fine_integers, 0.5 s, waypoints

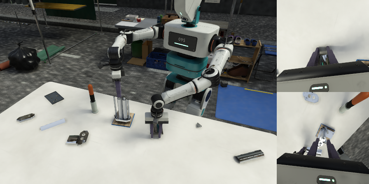R 608 -131 230, 0 3 -100, -71 -71 -2, 35. L 579 128 19, 0 0 -100, 64 -77 0, 33. Base. Camera 1221 567 887, -61 -54 -58, -65 76 -2
60766,-13127,22971,-28808,11908,181,3518,57878,12819,1905,-29536,-10646,-86,3278,0,0,0

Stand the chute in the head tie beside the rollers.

60779,-13100,22990,-28792,11892,185,3518,55967,10809,1451,-29691,-10184,-3,3278,-1,1,0
